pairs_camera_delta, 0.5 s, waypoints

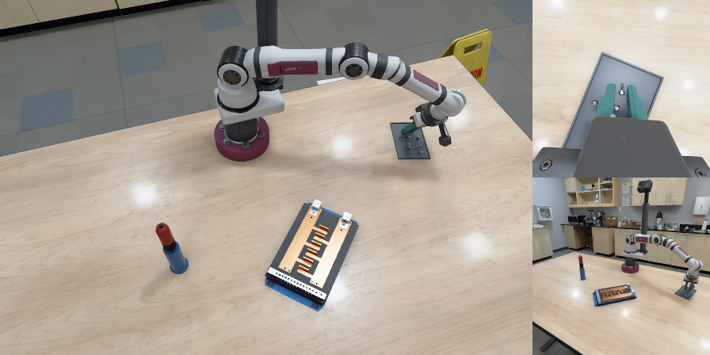R 447 -148 1274, -11 18 98, 96 -25 15, 15. Camera 972, -2 -59 -81

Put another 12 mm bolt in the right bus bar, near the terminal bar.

position x=+0 y=-2 z=-3 grip=-15
